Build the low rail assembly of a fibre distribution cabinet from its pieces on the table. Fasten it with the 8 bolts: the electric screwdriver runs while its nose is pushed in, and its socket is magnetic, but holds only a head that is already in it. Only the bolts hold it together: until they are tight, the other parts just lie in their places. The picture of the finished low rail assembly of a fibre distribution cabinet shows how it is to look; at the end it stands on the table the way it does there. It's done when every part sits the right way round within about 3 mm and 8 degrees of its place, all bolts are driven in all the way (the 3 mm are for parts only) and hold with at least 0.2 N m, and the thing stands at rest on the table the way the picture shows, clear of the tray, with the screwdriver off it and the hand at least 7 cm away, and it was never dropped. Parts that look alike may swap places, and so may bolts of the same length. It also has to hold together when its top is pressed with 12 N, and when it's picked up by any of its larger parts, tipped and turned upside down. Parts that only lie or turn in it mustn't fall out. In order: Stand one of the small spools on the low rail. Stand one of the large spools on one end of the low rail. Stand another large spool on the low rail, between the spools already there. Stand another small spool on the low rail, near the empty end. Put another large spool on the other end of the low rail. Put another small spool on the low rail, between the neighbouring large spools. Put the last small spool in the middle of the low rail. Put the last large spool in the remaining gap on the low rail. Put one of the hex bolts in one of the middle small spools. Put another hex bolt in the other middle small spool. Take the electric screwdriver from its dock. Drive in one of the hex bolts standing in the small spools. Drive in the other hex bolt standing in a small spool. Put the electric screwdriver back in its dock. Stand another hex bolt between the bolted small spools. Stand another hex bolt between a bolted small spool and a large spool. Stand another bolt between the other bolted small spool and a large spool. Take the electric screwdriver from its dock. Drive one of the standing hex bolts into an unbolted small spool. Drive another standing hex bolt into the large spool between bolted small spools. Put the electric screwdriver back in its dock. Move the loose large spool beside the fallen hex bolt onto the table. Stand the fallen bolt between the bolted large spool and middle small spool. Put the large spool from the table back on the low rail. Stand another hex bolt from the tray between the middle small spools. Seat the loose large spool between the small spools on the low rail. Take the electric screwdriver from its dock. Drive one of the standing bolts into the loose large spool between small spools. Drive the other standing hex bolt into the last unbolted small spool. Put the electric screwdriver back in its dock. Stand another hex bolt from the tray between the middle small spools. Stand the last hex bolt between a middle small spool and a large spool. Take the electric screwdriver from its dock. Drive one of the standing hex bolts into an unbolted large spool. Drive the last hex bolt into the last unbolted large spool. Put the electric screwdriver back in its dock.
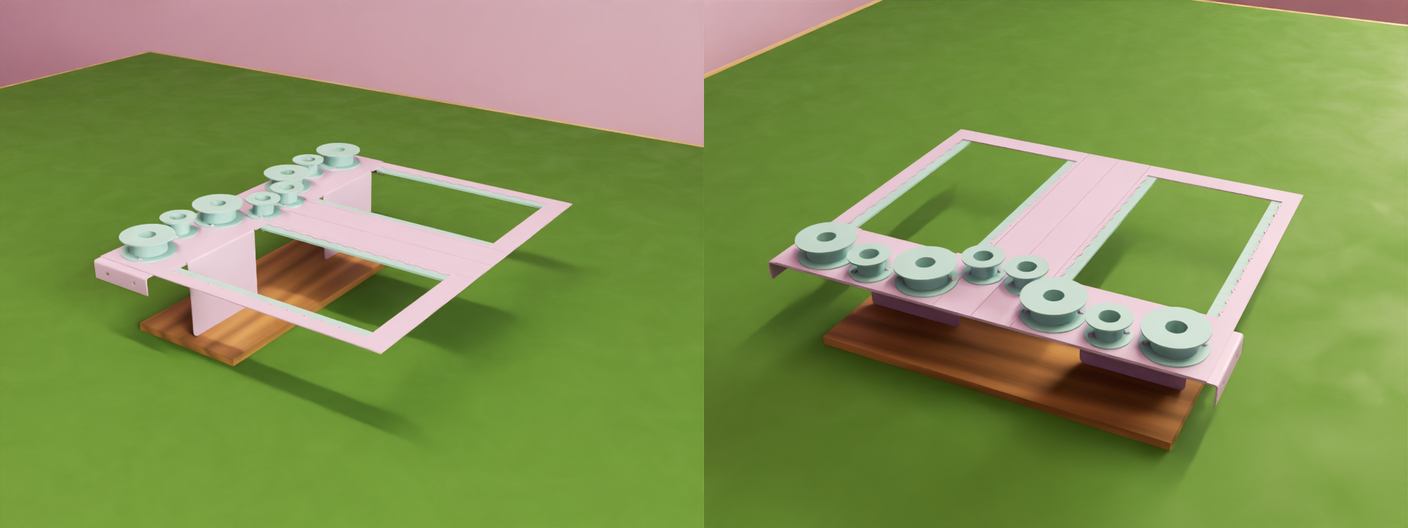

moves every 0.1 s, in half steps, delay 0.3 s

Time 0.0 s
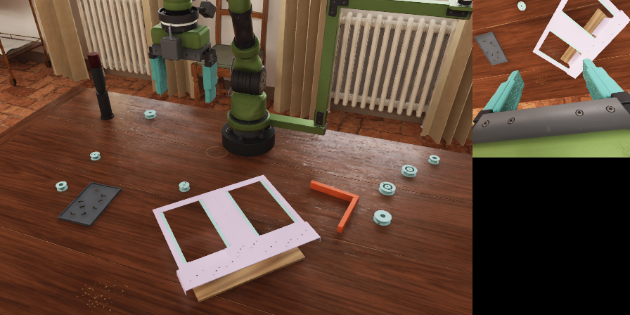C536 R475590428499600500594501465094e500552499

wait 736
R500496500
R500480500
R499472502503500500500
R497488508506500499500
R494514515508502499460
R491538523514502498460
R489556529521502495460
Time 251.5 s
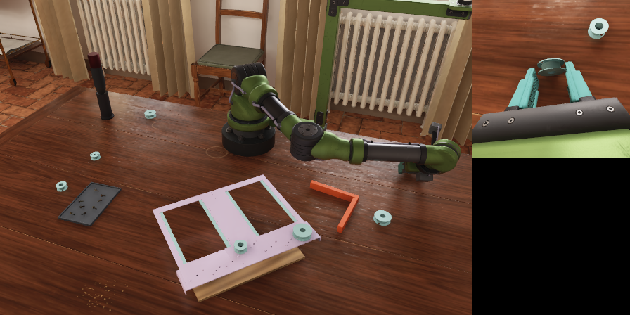C536 R622676478507571570600499490044e541635452

hold
hold
hold
hold
hold
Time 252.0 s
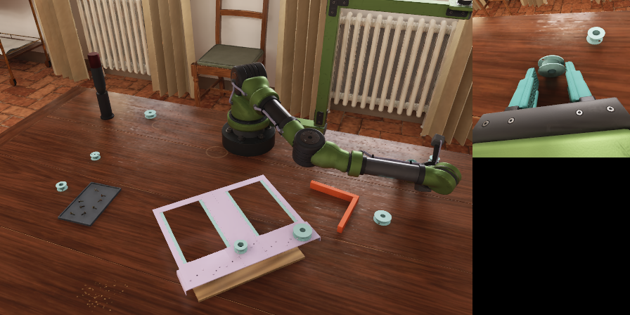C536 R622676478509553584599499490044e543640454

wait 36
R500500503500502500500
R500500503500504500500
R500500503500504500500
hold
hold
R500500500500500500497
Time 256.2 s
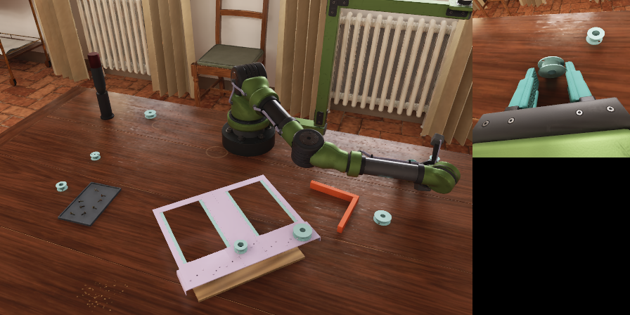C536 R622676479510553584599499489044e542641454

hold
hold
hold
R500500500500500500497
hold
hold
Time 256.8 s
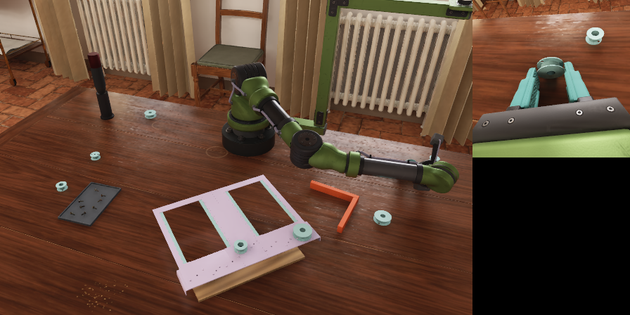C536 R622676479511553584599499488041e542641453

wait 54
R500494500500500497500
R498476499499498492500
R495454494494496484500
R484434484489494470500e456480479
R472422473484492460500
R462420464480490455500
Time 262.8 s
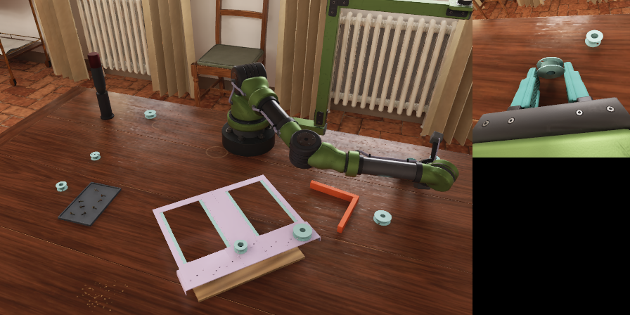C536 R622674479512553584599496488040e541640453

R453422460478488455500e427476479
R443434456478488458500
R437446451477488460500
R430462446473486462500e418484492
R425474440470484462500
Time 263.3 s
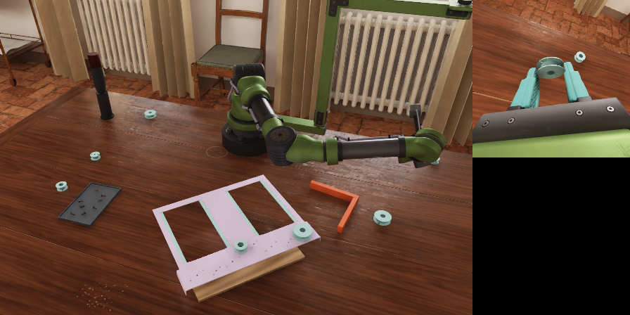C536 R614653471526560576592460500040e524633446

R421484435469482464500e416492502
R419494434468482465500
R416500434467482467500
R414504431463480469500e423494517
R413504429462478474500
